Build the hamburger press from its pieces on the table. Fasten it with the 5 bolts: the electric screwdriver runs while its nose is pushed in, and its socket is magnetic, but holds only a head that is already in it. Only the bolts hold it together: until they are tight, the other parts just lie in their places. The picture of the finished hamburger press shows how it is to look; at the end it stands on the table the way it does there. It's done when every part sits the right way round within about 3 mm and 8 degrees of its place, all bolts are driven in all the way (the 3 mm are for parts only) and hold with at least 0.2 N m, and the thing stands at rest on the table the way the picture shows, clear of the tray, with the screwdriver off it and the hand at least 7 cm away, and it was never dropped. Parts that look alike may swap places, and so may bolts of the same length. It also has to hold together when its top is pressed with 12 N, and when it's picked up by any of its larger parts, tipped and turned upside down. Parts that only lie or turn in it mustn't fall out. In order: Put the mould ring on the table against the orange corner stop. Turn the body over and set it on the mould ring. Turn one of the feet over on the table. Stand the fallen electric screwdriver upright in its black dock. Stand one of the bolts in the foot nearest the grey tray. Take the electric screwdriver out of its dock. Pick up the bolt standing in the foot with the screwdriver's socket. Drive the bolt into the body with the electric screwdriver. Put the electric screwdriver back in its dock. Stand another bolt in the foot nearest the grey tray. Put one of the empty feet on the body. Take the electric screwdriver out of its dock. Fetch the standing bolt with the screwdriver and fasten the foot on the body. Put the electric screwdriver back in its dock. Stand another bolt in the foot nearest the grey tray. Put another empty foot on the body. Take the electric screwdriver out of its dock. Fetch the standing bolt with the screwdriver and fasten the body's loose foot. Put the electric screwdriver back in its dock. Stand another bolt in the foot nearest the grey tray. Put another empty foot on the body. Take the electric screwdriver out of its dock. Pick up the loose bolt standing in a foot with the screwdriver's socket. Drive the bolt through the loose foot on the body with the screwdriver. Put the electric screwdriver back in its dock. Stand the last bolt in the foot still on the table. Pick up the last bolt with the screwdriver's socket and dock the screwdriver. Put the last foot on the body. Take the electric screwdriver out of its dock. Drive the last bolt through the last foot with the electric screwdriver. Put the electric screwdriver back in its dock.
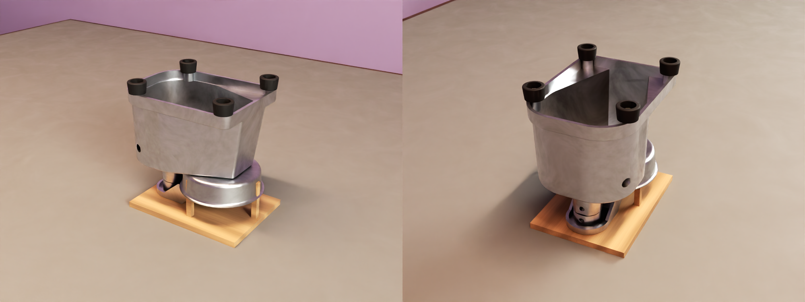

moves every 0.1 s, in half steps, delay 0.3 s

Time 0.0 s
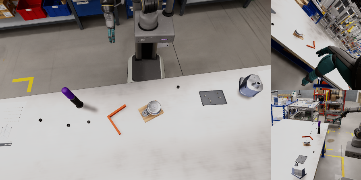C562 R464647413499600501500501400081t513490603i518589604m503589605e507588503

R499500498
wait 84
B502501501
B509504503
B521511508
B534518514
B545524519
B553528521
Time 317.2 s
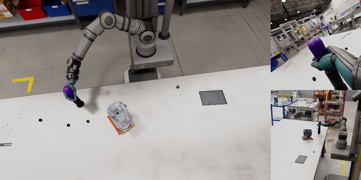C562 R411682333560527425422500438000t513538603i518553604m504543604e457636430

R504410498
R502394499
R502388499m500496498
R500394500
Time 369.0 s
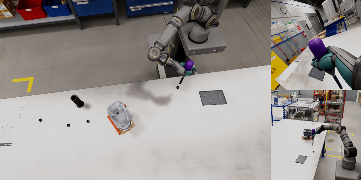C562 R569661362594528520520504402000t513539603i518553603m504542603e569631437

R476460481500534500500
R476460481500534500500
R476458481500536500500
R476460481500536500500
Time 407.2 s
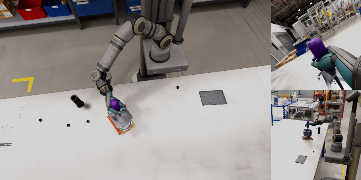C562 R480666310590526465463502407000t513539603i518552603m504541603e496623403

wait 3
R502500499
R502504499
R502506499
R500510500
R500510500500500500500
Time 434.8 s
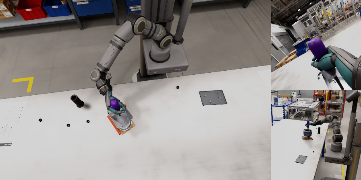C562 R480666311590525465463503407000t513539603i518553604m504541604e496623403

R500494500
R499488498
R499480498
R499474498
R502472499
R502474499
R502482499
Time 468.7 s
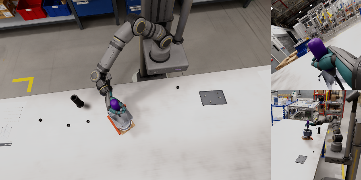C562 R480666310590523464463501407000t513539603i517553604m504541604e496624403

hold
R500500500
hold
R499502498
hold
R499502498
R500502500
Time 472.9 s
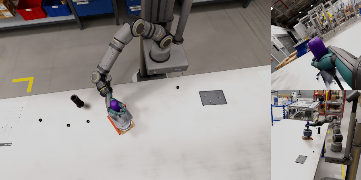C562 R480668310590523464463500407000t514539603i518553604m504541604e495625403

hold
Rt498503499
hold
hold
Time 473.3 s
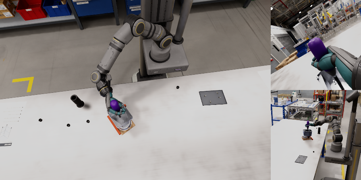C562 R480668310590523464463500407000t514540602i517552604m504541604e495625403

hold
Ri501500500
hold
hold
Rt498504499i500499500
R500504500
R500508500
R499510498
R501510497
R501508497499500498500
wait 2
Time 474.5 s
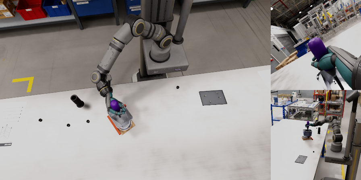C562 R480668310590523464463500407000t513539603i518553604m504541603e495625403

hold
hold
hold
hold
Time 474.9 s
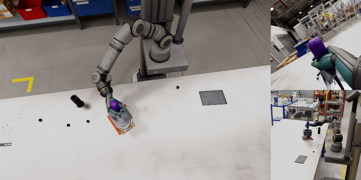C562 R480669310590523464463500407000t513539603i518553604m504541603e495625402

hold
hold
hold
R500498500
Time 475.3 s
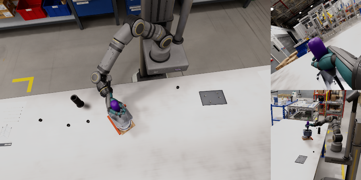C562 R480669310590523464463500407000t513539603i518553604m504541603e495625402

R500494500502500499500
hold
R502496499
hold
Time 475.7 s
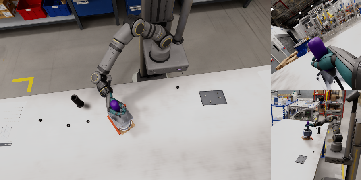C562 R480668310590523464463500407000t513539603i518553604m504541603e495625402

hold
hold
hold
hold
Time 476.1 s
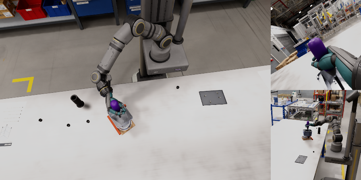C562 R480668310590523464463501407000t513539603i518553604m504541603e495625403

Rt499504498
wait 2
R500500500t499507497i500496499
R500502500t501518491i499488496m500494497
R500506500t503528482i499481492m500490494
R500510500m501489493
hold
Rt503523485i495489495m500493496
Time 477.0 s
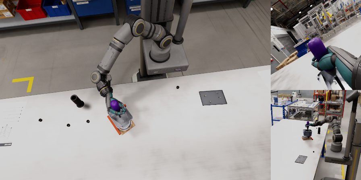C562 R480668310591522464463501407000t514541602i518550603m504541603e495625403

R499506498t503522487i495492496m500496498
R499506498t503521487i496491496
R499508498i497488494m500496498
Ri497486494
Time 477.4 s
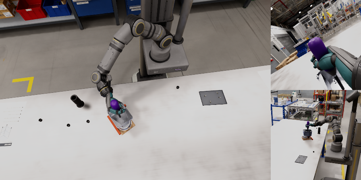C562 R480669310590523464463500407000t513546599i521545601m504535600e495625403

Ri498486493
Ri500483491m500498500
R500506500m500498501
R500508500t504521487i497488494m500497500
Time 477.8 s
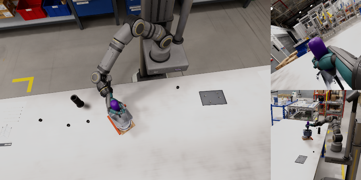C562 R480669310590523464463500407000t512546599i517548603m504534599e495625402

hold
hold
Ri496490495
Rm500496498
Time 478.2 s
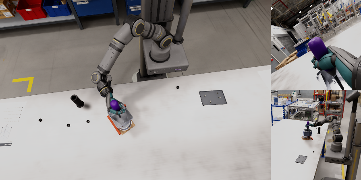C562 R480669310590523464463500407000t513546599i519545601m504534599e495625402

R501506497
Ri497489494
R499508498
Rt504521487
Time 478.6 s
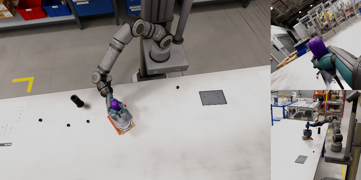C562 R480669310590523464463500407000t514546599i520545601m504535600e495625402

Ri496491496
hold
hold
R499508498i497489494
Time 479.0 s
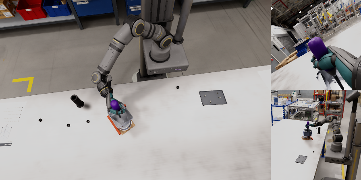C562 R480670310590523464463500407000t514546599i521544600m504535600e494625402

Ri497488494
hold
Ri496490495
hold
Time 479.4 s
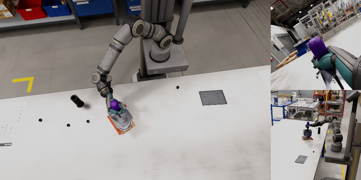C562 R480670310590523464463500407000t514546599i520545601m504535600e494625402

Rt504520488
Rt505520488i497489495
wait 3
Ri496489494
hold
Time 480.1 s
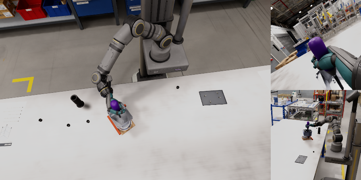C562 R480670310590523464463500407000t514546599i520544600m504535600e494625402

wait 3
Rt505519489m500499500
R500504500t504512494i498493497m500501501
R500500500t504507498i498497499m500503503
R499490498t503503500i498499500m500504504
R501482497t503501501i498499500m500505504
R501482497t503501501i498498499m499506504
Rt503501501i499498499
Ri499498499
Rt503501500m500506504
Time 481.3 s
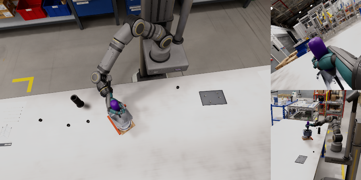C562 R480669310590523464463500407000t513544600i519548602m504535600e495625403

Rt502503499i499499500m500501501
R500498500t501504499m500499500
hold
Rt500503499i500499500
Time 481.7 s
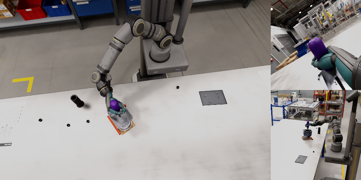C562 R480667309591522464463501407000t514541602i518550603m503541604e495624403

hold
hold
hold
hold
hold
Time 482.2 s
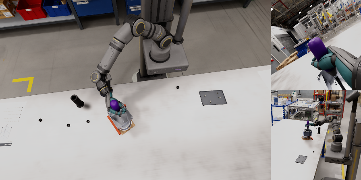C562 R480667309591522464463501407000t514540602i517551603m503540604e495624403

hold
hold
Rt499503499
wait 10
Rt499503499
hold
hold
hold
hold
hold
hold
hold
hold
Rt499503499
hold
hold
hold
hold
hold
Ri500499500
hold
hold
hold
hold
Rt498503499
hold
hold
Rt499503499
hold
hold
hold
R500492500
R500476500m500499499
R500454500
R501430502
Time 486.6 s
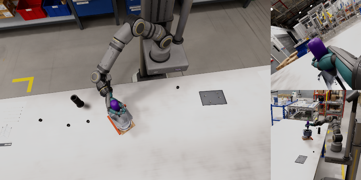C562 R480667309591522464463501407000t513540602i517552604m503540604e495624403

R501414502
R501410502
R497414504
R489426506500504500500
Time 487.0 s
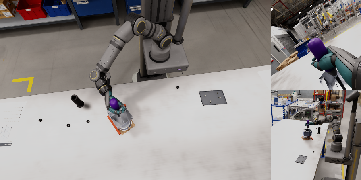C562 R480662309591522464463501407000t513540602i517552604m503540603e497623404

R472436511500508500500
R444450519501518502500
R419460528499526503500
R405472531499534503500
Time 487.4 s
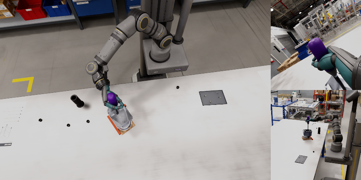C562 R479648310590522464462501407000t513540602i517552604m503540603e500619405

R400480534498536501500
R402486533500538500500
R400492534500538500500
R402496533501538502500
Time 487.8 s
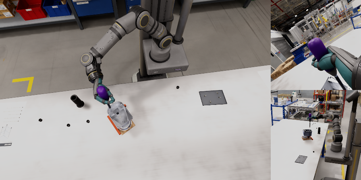C562 R469642313585523453452500412000t513540602i517552604m503540603e500618408

R399500532501538502500
R399502532501538502500
R399502532501536502500
R398504535501536502500
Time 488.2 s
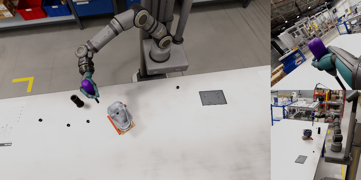C562 R452640318574522437435500424000t513540602i517552604m503540603e499617411

R395506534501536502500
R391508534501538502500
R389516535500536500500
R400524534500532500500
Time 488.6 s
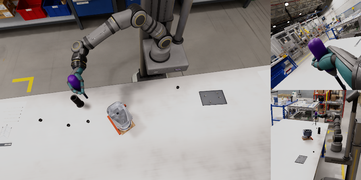C562 R436641323560523423421500439000t513540602i517552604m503540603e497619412

R414532530500524500500
R439538522
R461536512501508502500
R482526505
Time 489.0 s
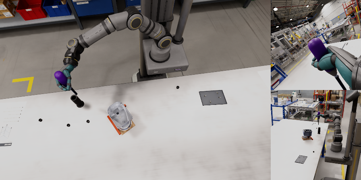C562 R418643329544523413411500455000t513540602i517552604m503540603e492623412

hold
hold
hold
hold
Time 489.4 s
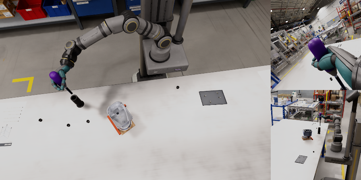C562 R409649332538523410408500461000t513540602i517552604m503540603e488627412

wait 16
Rt498503499
hold
hold
hold
hold
Rt499503499
hold
hold
hold
hold
hold
R500504496500500500500
R499514489498500496500
R497530486
R496548488498500496500
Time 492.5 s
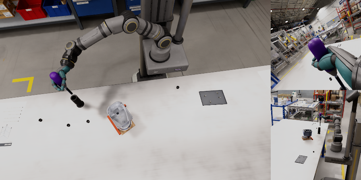C562 R409650332538523410408500461000t513540602i517552604m503540603e488627412

R496562493
R496568497
R497570499500500500500
R499568498
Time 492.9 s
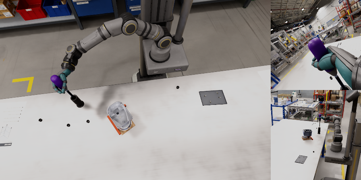C562 R409655330538521410408501461000t513540602i517552604m503540603e486629412

R502564499
R502560499
R503552501
R503546501m501500500
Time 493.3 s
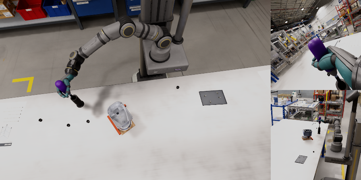C562 R408666330539520410408501461000t513540602i517552604m503540603e483633412

R504538500
R504534498
R503526496m500499500
R501520497
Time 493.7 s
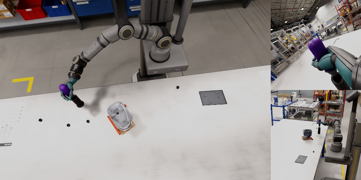C562 R408675330539520410408501461000t513540602i517552604m504540603e481637411

R502514499
R502510499
R502506499
R502504499
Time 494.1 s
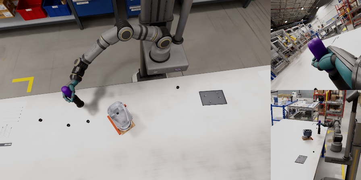C562 R408679329539520410408501461000t513540602i517552604m504541604e480639411

R502502499
hold
hold
hold
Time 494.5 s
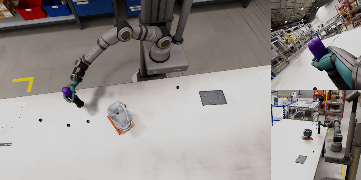C562 R409681330539520410408501461000t513540602i517552604m504540604e480640411

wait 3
Rt499502500i500499500
Rt500501500i500499500m500499500
Rt500499500i500501500m500501500
Rt500499500i500502500m500502500
R502500499500500500500t499498500i500503500m500503500
Rt499497500i500503500m500504500
Rt499486501i500510501m500515501
Rt499476501i500519501m500517501
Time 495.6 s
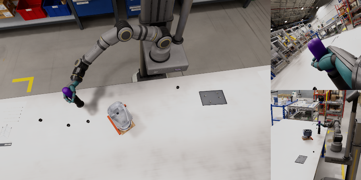C562 R409681330539520410408501461000t514539603i517553604m504541603e480640411

Rt499473501i500523501m500519502
Rt500477501i500520500m500521501
Rt500480501i500514500m500521501
Rt500486501i500508500m500518500
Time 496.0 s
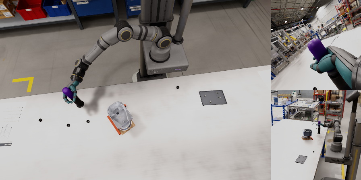C562 R409681330539520410408501461018t513528604i517563605m504553604e480640411

Rt500491500i500505500
Ri500501500
R497498504i500499500
R493500517i500498501
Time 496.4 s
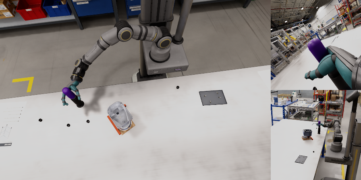C562 R409681330539520410408501461068t512501605i518586605m504577606e480640411

R486496533i500497500
R479488550i500496500
R476476556
R476466556
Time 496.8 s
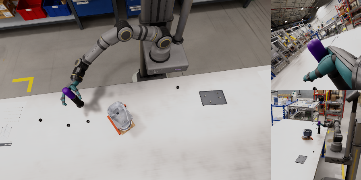C562 R408681330539520410408501461074t512497605i518586605m504582605e480640411

R481464549
R485470540
R492478527
R495488516
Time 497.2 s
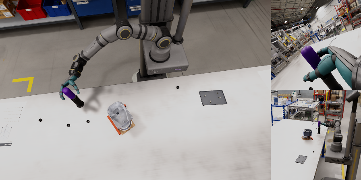C562 R405678338538520410408501461072t512497605i517581605m504582605e479639415

hold
hold
hold
hold
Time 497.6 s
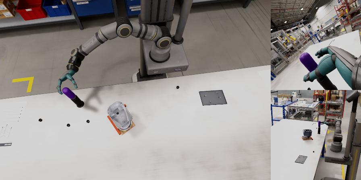C562 R403674344538520410408501461072t512497605i517581605m504582605e479638417

R501498497
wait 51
Rm500499500
Rt500498500i499502500m500491499
Rt500496499i497505499m500469488
Rt500494499i496506499m501458468
Rt500494499i496505499m502467462
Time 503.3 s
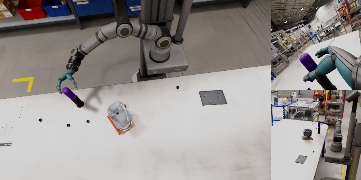C562 R403674344539520410408501461072t512497605i517582605m504581605e479638417

Ri498503499m501484472
hold
Rm500499494
hold
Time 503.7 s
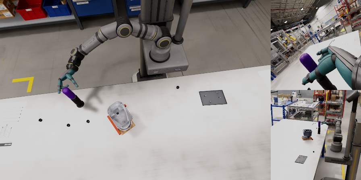C562 R403674344539520410408501461060t512491604i513589604m505539572e479638417

hold
hold
hold
hold
